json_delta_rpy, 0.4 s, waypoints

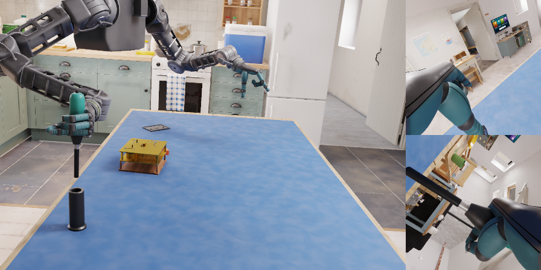R 241 -729 276, -40 -92 -2, 92 -40 -1, 0, tips 15 33 123, 19 40 121, 6 42 78, -9 37 75. L 553 203 262, 33 -25 -91, -92 11 -37, 70, tips 15 13 123, 16 -102 125, 6 -44 75, -10 -40 67. Base. Camera 850 -1534 567, -27 92 -28, 95 30 6

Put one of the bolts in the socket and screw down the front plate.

{"right": {"position": {"x": 0.2, "y": -0.3, "z": 0.7}, "rotation": {"roll": 0.4, "pitch": -0.2, "yaw": 0.0}, "thumb": {"thumb_x": 14.7, "thumb_y": 36.4, "thumb_z": -18.3}, "index": {"index_x": 6.3, "index_y": -26.4, "index_z": -18.7}, "middle": {"middle_x": 0.2, "middle_y": 0.9, "middle_z": -5.7}, "ring": {"ring_x": -0.3, "ring_y": 3.0, "ring_z": -8.9}}, "left": {"position": {"x": 0.0, "y": -0.4, "z": 0.1}, "grip": 0.45, "thumb": {"thumb_x": -0.4, "thumb_y": -19.8, "thumb_z": -3.8}, "index": {"index_x": 0.0, "index_y": 20.8, "index_z": -12.6}, "middle": {"middle_x": 0.0, "middle_y": 0.0, "middle_z": -0.2}, "ring": {"ring_x": 0.0, "ring_y": -0.5, "ring_z": -1.1}}, "base": {"forward": 0.0, "left": -0.1, "turn_left": 0.0}}
